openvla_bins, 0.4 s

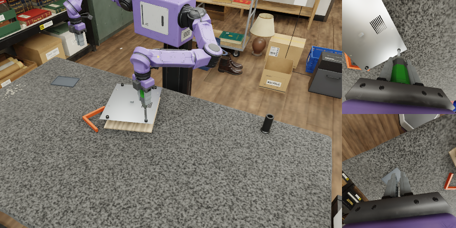R -528 -415 1531, -1 76 65, 80 40 -45, 12. L -118 -65 1178, -1 75 66, 68 48 -55, 33. Base. Camera 919, 1 -76 -65

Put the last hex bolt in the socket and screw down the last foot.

128 128 128 128 128 128 32 124 129 127 128 128 128 63 128 128 128
